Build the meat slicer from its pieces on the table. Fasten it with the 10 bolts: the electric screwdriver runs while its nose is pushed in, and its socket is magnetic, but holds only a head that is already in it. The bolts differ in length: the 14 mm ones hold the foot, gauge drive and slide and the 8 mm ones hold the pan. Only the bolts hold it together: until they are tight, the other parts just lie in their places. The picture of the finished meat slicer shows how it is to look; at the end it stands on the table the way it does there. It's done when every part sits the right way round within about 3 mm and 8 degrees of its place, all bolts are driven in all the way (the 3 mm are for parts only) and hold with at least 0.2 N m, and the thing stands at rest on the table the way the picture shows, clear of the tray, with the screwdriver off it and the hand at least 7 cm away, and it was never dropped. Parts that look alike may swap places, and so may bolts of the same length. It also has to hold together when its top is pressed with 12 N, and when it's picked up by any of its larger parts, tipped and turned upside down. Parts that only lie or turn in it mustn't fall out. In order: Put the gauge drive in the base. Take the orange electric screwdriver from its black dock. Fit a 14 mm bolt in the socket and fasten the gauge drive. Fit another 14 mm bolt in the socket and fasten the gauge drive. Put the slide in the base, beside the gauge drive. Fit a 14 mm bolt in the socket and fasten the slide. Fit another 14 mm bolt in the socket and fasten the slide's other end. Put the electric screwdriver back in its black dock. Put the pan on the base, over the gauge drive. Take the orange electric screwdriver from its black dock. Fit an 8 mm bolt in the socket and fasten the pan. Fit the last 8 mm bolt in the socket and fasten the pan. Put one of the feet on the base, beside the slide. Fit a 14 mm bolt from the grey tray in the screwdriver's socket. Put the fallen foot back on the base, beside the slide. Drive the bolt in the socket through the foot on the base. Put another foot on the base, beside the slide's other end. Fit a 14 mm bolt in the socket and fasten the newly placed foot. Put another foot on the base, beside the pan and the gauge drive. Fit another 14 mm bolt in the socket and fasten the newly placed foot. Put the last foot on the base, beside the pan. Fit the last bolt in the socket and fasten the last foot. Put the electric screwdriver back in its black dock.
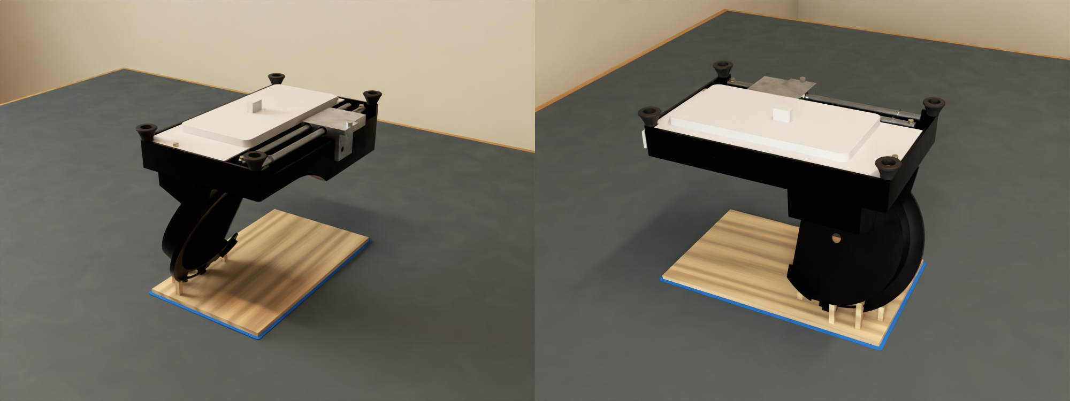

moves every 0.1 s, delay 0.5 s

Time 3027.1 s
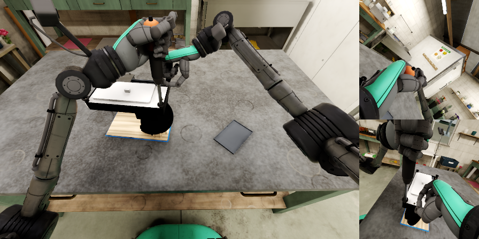C551 R492574341472588461405480522000t517541606i520552607m507545564r490542558l479541552e570563290 L502529328599489496498513401000t536436603i520463569m505465568r491468563l478467559e420596252

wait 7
Ll499493491
hold
hold
Ll500493491
L500501500
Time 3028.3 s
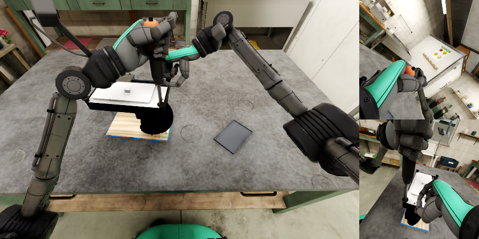C551 R492574341472588461405480522000t517541606i520552607m507545564r490542558l479541552e570563290 L502529328599489496497513401000t536436603i520463569m505465568r491468563l478467559e420596252

hold
Lm500491493
hold
hold
Lm500491492
hold
hold
Ll501493491
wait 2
L500500500
L500498500
L500497500
Lm499491492l500493491
hold
L501500499
L501501499
L500502499
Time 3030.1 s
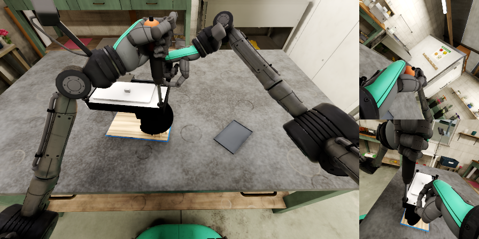C551 R492574341472588461405480522000t517541606i520552607m507545564r490542558l479541552e570563290 L502529328599489496497513401000t536436603i520463569m506465569r491468563l479467559e420596252

hold
hold
hold
Lm500491492
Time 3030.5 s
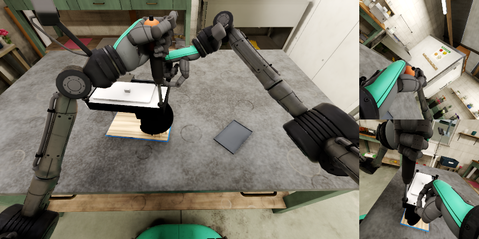C551 R492574341472588461405480522000t517541606i520552607m507545564r490542558l479541552e570563290 L502529328599489496498513401000t536436603i520463569m505465569r491468563l478467559e421596252

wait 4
Ll499493491
hold
hold
Lm500491491l500493491
